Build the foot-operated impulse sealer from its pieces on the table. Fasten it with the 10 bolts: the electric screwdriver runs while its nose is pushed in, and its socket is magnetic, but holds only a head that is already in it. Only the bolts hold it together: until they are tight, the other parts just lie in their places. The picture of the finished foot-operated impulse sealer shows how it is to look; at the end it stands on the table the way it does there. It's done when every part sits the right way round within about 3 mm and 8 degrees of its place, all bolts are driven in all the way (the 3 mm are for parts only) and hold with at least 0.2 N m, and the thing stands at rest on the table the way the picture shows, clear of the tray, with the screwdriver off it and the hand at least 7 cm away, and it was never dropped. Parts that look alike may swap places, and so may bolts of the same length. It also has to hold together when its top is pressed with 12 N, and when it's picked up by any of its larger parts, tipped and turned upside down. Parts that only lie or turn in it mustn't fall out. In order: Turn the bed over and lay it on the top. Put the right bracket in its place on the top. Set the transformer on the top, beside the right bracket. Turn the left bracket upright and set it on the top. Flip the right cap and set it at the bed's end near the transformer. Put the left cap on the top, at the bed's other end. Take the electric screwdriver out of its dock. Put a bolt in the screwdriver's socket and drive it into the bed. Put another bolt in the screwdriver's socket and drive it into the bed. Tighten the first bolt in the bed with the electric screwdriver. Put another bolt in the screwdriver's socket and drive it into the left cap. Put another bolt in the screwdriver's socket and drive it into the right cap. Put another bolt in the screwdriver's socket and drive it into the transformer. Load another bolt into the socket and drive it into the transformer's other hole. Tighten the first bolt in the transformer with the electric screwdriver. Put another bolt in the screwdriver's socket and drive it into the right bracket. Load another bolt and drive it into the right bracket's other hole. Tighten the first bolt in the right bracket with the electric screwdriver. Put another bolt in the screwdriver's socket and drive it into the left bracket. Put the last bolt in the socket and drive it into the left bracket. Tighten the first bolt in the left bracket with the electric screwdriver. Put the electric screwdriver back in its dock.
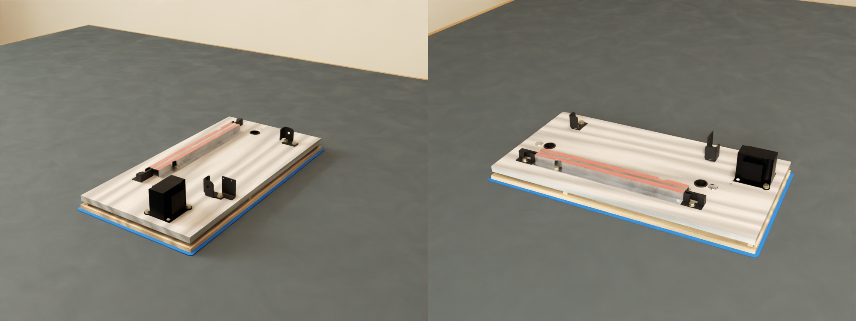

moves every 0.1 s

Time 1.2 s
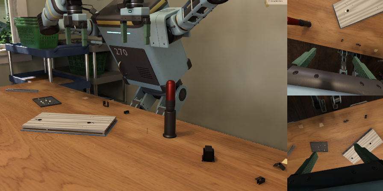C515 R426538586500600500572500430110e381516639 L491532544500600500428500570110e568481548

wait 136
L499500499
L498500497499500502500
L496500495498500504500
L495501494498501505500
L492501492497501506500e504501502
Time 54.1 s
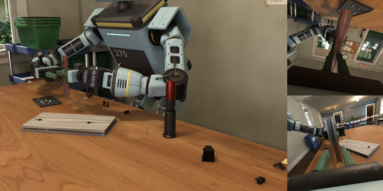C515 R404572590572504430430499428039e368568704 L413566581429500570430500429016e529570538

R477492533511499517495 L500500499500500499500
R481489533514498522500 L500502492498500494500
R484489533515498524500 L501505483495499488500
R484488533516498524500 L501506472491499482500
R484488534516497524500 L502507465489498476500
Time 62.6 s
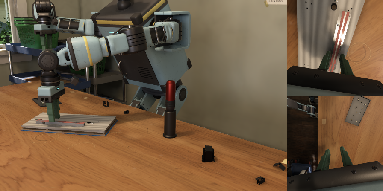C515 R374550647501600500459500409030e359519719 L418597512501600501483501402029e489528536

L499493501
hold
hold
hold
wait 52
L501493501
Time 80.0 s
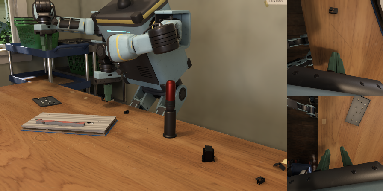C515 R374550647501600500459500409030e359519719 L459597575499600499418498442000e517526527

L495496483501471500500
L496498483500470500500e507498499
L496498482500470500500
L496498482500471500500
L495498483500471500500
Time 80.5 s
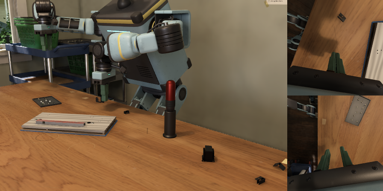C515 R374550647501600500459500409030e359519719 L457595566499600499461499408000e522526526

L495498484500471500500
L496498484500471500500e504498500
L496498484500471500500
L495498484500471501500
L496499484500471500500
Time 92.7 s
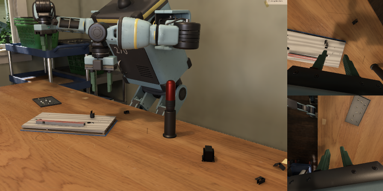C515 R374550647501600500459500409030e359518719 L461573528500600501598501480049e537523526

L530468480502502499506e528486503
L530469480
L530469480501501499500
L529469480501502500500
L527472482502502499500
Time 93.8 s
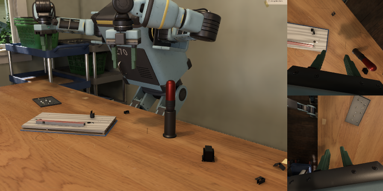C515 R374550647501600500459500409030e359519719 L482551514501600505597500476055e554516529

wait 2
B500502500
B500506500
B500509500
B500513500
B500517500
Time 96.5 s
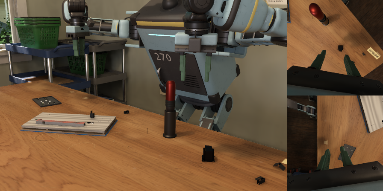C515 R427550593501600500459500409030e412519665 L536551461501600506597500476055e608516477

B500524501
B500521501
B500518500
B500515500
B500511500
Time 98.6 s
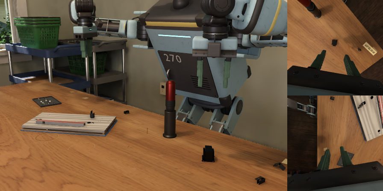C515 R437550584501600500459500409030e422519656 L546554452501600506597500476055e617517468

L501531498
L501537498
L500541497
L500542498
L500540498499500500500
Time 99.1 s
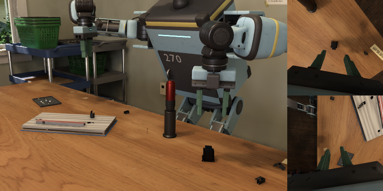C515 R437550584501600500459500409030e422519656 L546575451502600506597500476055e619523468

L501536498
L500527499
L500517500e501501500
L499508500
hold
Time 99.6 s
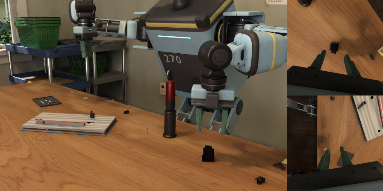C515 R437550584501600500459500409030e421520656 L546585451502600505597500476055e620526468

hold
hold
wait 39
L500506500499498501490
L500517501498496501500
L500525502497494501485
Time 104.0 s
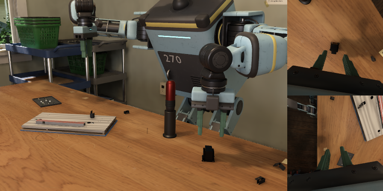C515 R437550584501600500459500409030e421520656 L546589451501600503598500479045e620527469

L499524502497494501500
L499517501498496501500
L499508501
hold
hold
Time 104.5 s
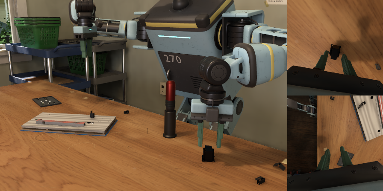C515 R437550584501600500459500409030e421520656 L546596451499600500599501485040e620530469

hold
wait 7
L500505499
L499512499500499499500
L499515500
L500513500
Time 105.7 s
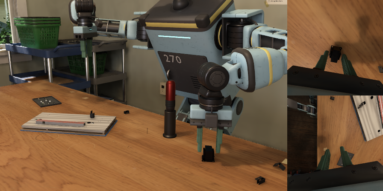C515 R437550584501600500459500409030e421520656 L545601451500600500599500486040e619531468

L500507500
L500503500
hold
hold
Le501506501
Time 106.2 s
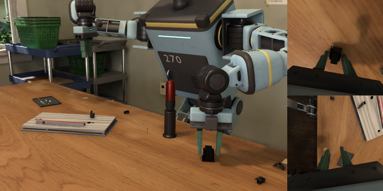C515 R437550584501600500459500409030e421520656 L545602451500600500599500486040e619532468

hold
hold
hold
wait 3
L500500500500500500460
hold
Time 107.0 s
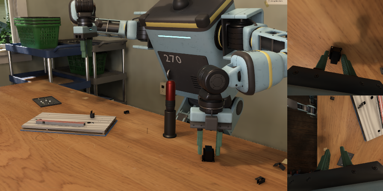C515 R437550584501600500459500409030e421520656 L546602451500600500599500486031e619533469

hold
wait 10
L500498500
L499488501
L497475503500501500500
L490465508500505500500
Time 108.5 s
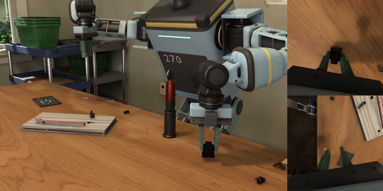C515 R437550584501600500459500409030e421520656 L545597452500600500599500485030e619532469

L483460512500509500500
L478460517500512500500
L477461520500514500500
L476461521500514500500
L476460521500514500500
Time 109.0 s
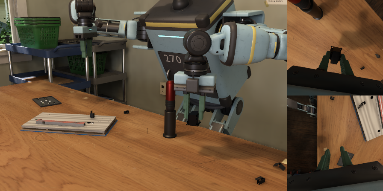C515 R437550584501600500459500409030e421520656 L534576461500600500593500464030e611527466

L475459521500514500500e473483496
L474459521500514500500
L474460520501514500500
L475462521501514500500
L472465523500515500500e467476502
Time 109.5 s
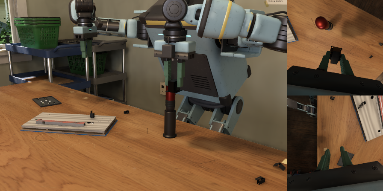C515 R437550584501600500459500409030e422519656 L520554472500600501580500440030e595518464

Re500502499 L468472527500516500500e465473504
L465491529500518501500
L464512530500519500500
L464522529500519500500
L467528528500518500500e465509507
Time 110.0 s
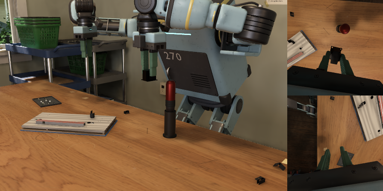C515 R437550584501600500459500409030e422519656 L501553487501600500556500417030e574513467

Re500500500 L468530528500518501500
L469528528500518501500
L468526528500518501500
L470532529500517500500
L469529528500517501500
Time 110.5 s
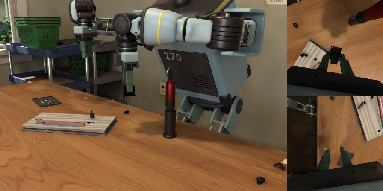C515 R437550584501600500459500409030e422519656 L484569503501600500525500403030e555519474

L468529528500518501500
L467530528500518500500
L467531527500517500500
L468530527500517501500
L472528524500516501500
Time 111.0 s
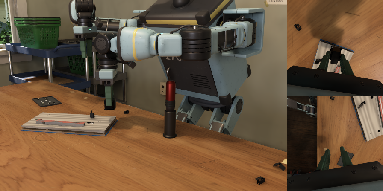C515 R437550584501600500459500409030e422519656 L467585518501600500492500400030e537528486

L482524515500510501500
L493519505500504500500
L499511500
hold
hold
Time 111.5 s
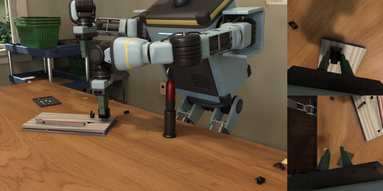C515 R437550584501600500459500409030e422519656 L462594522501600500483500402030e532532492

L500499500
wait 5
L500500500
L501504499
L502507499
L501506499
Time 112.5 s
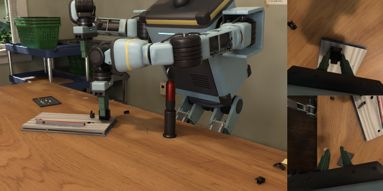C515 R437550584501600500459500409030e422519656 L462596522501600500483500402030e533533491

L500503500
L500502500
L500502500
hold
L500500500
hold
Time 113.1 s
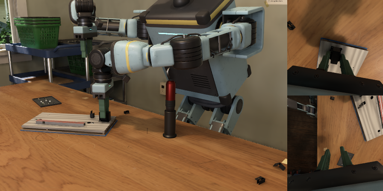C515 R437550584501600500459500409030e422519656 L462597521501600500483500401030e533534492

hold
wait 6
L500500500500500500515
L500500500500500500507
hold
hold
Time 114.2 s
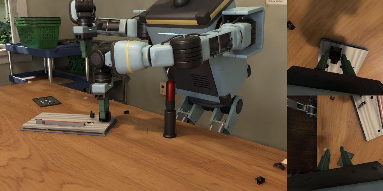C515 R437550584501600500459500409030e422519656 L462597521501600500483500401037e533534492

hold
hold
L500498500
L499492500
L499488500500500500505
L500486500
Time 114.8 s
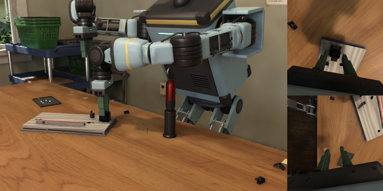C515 R437550584501600500459500409030e422519656 L462594521501600500483500402042e532533491

L500489500
L500494500
hold
hold
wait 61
L502491500
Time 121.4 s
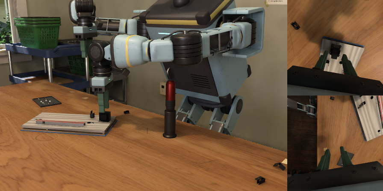C515 R437550584501600500459500409030e422519656 L462591521501600500483500401042e532531491

L505479499499500500503
L515471492499500499500
L529470484500501497494
L537471478500501497500
L541474478499501497495
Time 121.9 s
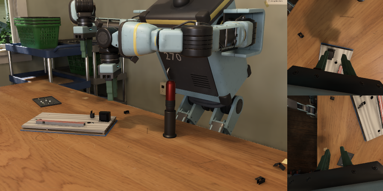C515 R437550584501600500459500409030e422519656 L473578516503600499482500402039e541524483

L541474478499501497500
L540473478500501496500
L541472479500501496500
L542472480499501496497
L542473479499501496500e536476486
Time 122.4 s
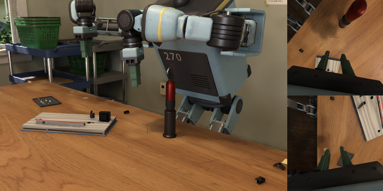C515 R437550584501600500459500409030e422519656 L495563504508600497480499402034e559516472

Re500500500 L542474478499500496500e539469489
L542475478500500496500e541472492
L542476478500501496496e542474494
L544486477500501496500
L544491475499501497500e544492496
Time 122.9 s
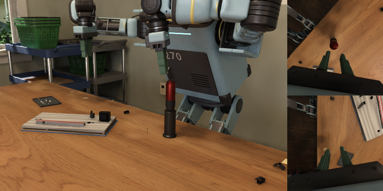C515 R437550584501600499459500409030e422519656 L518550492514599496479499402030e582503467

L544505475499501496500
L542515477499501496500
L538527481500501496500
L535535483500501497500e534516500
Re500501500 L533538483499500497500
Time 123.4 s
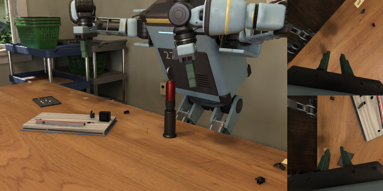C515 R437550584501600500459500409030e422519657 L540561481520598495477500403030e604509466

L533538483499500498500
L533539484499501497500
L531536485499501498500
L531537484500501498500
L530536484500501498500
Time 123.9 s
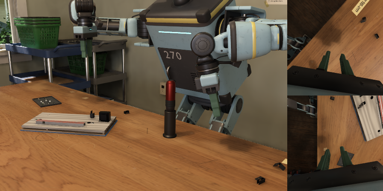C515 R437550584501600500459500409030e422519656 L558581472524597494476500403030e620519469

L525529487499500498500
L519520491499500498500
L510511495
L504504498
hold
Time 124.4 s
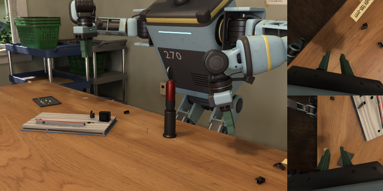C515 R437550584501600500459500409030e422519656 L566591468527596493475500403030e627523472

hold
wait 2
B500503500
B500508500
B500513500
B501519500
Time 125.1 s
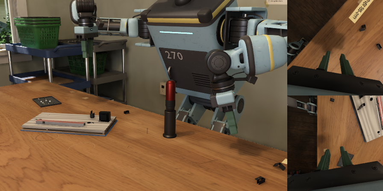C515 R439550582501600500459500409030e424519654 L568591466527596493475500403030e629522469

B501524500
B501529500
B501532500
B501534500
B500535500
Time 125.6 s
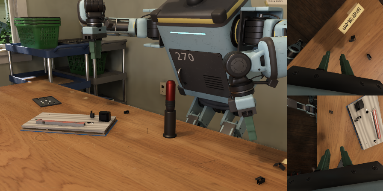C515 R450550571501600500459500409030e435519643 L579591454527596493475500403030e640522458

B500535500
B501535500
B501533500
B501531500
B501527500
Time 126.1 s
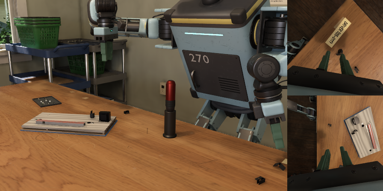C515 R463550558501600500459500409030e448519630 L592591441527596493475500403030e653522445

B501523500
B500518500
B500512500
B500506500
hold
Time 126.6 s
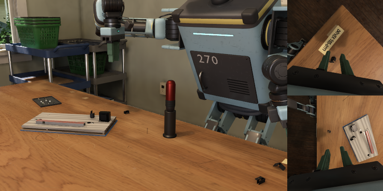C515 R469550552501600500459500409030e454519624 L599591435527596493475500403030e659522439

hold
hold
hold
hold
hold
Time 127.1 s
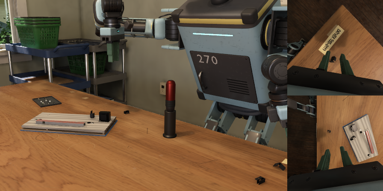C515 R469550552501600500459500409030e454519624 L598591435527596493475500403030e659522439

hold
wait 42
L499501500501496499505
L497502500502490498500
L494504501502482497500
L492506502503476495500
